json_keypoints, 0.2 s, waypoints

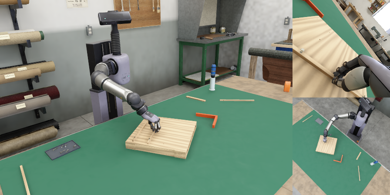R 636 -370 52, 4 9 -100, 99 14 5, 0, tips 13 31 104, 20 42 105, 6 45 105, -8 34 53. Base. Camera 1247 -1236 654, -56 74 -37, 81 59 -4
{"arm": {"points": [631.5, -380.7, 171.3, 625.8, -371.4, 51.4, 645.7, -368.7, 52.3], "thumb": [12.7, 30.8, 104.3], "index": [19.9, 42.0, 104.9], "middle": [5.6, 45.0, 104.9], "ring": [-8.3, 34.5, 53.0]}, "base": [0.0, 0.0, 0.000]}

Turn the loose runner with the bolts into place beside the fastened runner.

{"arm": {"points": [631.6, -380.5, 171.5, 626.0, -371.2, 51.5, 645.7, -368.5, 52.5], "thumb": [12.7, 32.1, 104.1], "index": [19.8, 41.5, 104.7], "middle": [5.5, 44.3, 105.2], "ring": [-8.3, 34.5, 53.1]}, "base": [0.0, 0.3, 0.000]}
